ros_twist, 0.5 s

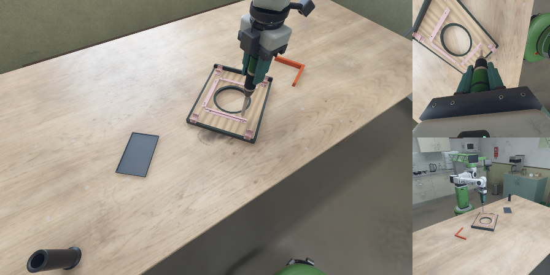R 754 -131 234, -1 -2 -100, -100 -6 1, 31. Base. Head -31 59. Camera 500 160 543, 44 -27 -86, -52 -85 0

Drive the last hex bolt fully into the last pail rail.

twist: {linear: {x: -0.003, y: -0.021, z: -0.030}, angular: {x: 0.00, y: 0.00, z: -0.03}}
gripper: {position: 0.000}
cmd_vel: {linear: {x: 0.000, y: 0.000}, angular: {z: 0.000}}
head: {pan: 0.00, tilt: 0.00}
